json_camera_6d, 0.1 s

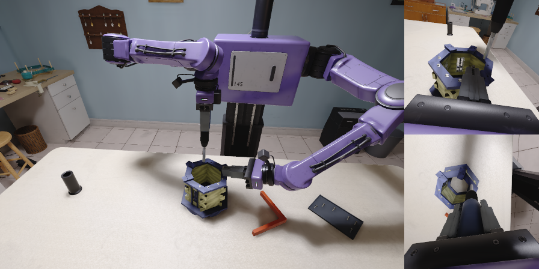R 10 -35 630, 0 83 56, 8 -55 83, 35. L 82 125 654, -90 1 43, 37 -51 78, 2. Base. Camera 620, 1 -83 -56
{"right": {"position": [0.010, -0.035, 0.630], "rotation": [-0.997, -0.043, 0.063, 0.076, -0.555, 0.828], "gripper": 0.035}, "left": {"position": [0.082, 0.125, 0.654], "rotation": [-0.231, -0.858, -0.459, 0.368, -0.514, 0.775], "gripper": 0.002}, "base": [0.000, 0.000, 0.000]}

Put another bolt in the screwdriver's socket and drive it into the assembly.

{"right": {"position": [0.010, -0.032, 0.632], "rotation": [-0.997, -0.038, 0.065, 0.076, -0.555, 0.829], "gripper": 0.025}, "left": {"position": [0.082, 0.131, 0.658], "rotation": [-0.234, -0.858, -0.458, 0.365, -0.514, 0.776], "gripper": 0.003}, "base": [0.000, 0.000, 0.000]}
